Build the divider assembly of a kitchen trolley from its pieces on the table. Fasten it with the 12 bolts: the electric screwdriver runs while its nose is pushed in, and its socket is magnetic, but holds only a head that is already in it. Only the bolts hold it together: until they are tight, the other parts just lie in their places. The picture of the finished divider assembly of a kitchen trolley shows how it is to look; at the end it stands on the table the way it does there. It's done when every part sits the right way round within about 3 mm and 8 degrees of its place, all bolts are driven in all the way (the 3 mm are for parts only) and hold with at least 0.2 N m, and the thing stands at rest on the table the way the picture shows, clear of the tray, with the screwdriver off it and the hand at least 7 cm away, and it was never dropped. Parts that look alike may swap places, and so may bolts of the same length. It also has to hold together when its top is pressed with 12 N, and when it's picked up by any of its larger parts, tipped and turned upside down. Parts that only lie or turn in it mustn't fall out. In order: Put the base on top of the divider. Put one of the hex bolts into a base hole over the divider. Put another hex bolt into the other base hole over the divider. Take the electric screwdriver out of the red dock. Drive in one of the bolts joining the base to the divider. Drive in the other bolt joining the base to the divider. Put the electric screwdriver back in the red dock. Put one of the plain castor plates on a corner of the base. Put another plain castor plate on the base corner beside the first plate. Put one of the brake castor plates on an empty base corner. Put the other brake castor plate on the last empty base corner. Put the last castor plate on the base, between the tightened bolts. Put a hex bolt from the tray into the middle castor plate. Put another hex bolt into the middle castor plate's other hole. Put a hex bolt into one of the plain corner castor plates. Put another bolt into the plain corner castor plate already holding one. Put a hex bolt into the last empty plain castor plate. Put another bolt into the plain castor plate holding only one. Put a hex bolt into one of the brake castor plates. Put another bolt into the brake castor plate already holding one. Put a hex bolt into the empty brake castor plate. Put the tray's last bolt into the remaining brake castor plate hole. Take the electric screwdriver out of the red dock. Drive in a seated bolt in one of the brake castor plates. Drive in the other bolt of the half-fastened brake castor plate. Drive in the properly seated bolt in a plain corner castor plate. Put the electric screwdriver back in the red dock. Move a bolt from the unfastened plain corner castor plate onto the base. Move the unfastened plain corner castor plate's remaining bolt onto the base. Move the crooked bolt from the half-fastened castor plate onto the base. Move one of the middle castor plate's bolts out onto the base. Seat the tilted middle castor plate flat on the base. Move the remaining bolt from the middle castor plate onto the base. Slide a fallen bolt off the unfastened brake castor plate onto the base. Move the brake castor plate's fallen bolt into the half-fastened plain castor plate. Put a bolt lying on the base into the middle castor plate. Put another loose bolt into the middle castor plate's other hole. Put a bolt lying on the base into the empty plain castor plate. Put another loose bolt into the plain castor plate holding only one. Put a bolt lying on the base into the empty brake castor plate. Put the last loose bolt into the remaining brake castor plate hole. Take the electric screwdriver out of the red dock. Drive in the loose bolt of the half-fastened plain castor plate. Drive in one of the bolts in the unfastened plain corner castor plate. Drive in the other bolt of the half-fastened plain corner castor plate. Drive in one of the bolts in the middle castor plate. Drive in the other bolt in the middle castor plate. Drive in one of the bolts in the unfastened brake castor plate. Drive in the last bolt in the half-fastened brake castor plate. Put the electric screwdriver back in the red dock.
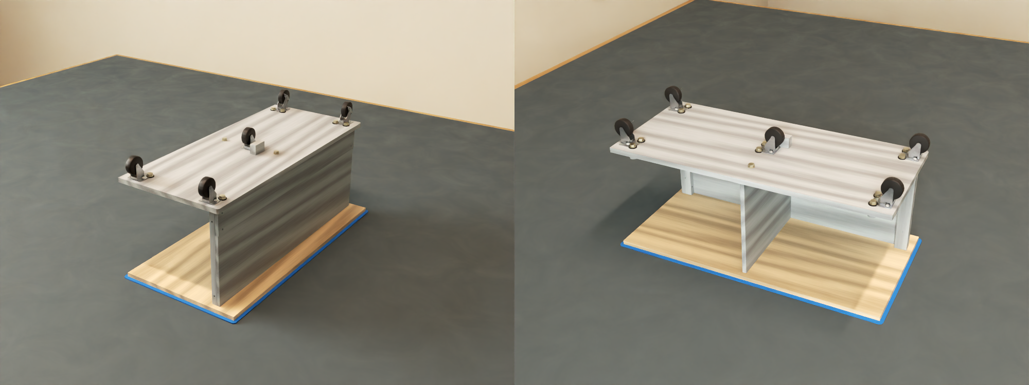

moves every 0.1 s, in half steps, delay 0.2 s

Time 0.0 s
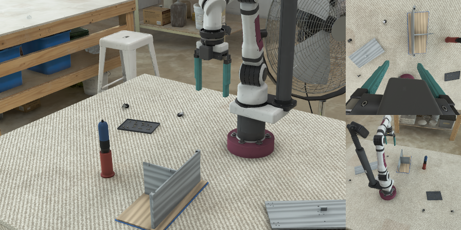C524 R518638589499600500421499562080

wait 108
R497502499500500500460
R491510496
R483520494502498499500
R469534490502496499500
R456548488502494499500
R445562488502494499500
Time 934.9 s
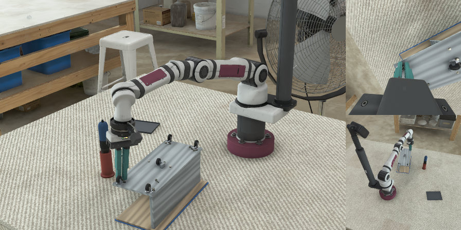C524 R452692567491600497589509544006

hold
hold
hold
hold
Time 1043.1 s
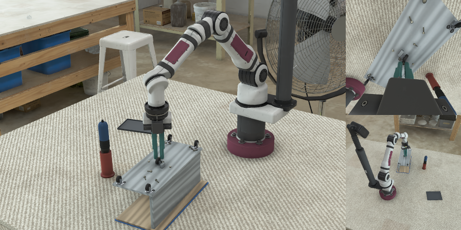C524 R478689590499600510400499497007

hold
hold
hold
hold
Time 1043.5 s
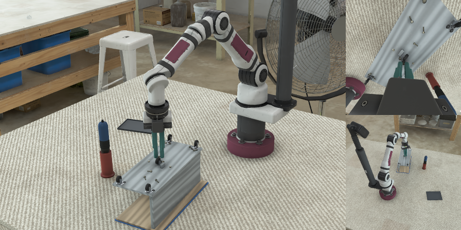C524 R479688590499599510400499497007

hold
hold
hold
hold
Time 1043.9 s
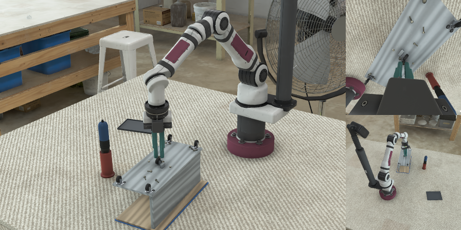C524 R479688590499599510400499497007

hold
hold
hold
hold
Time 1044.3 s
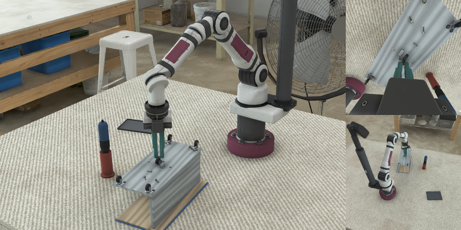C524 R479688590499599510400499497007

hold
hold
hold
hold
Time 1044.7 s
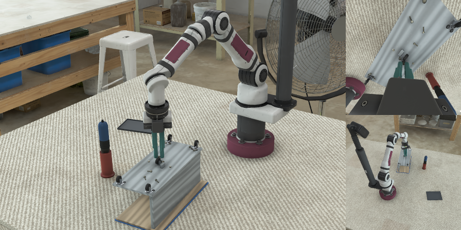C524 R479688590499599510400499497007

hold
hold
hold
hold
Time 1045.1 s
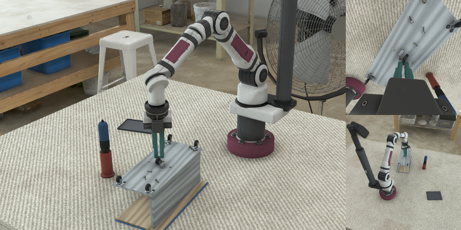C524 R479688590499599510400499497007

hold
hold
hold
hold
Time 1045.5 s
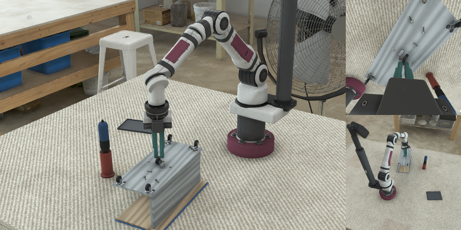C524 R479688590499599510400499497007

hold
hold
hold
hold
